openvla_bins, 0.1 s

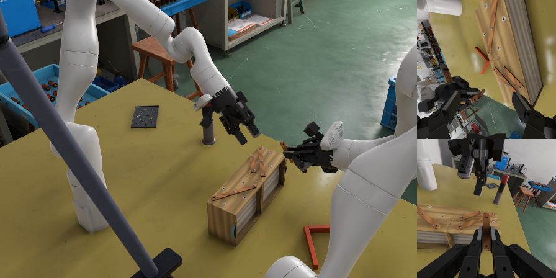R 232 36 1193, -65 -1 76, 57 -66 49, 12. L 111 -6 1211, 56 83 -2, -30 22 93, 85. Camera 945, -4 -80 -60

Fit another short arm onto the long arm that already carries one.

120 125 123 132 121 139 24 127 127 127 117 130 121 255
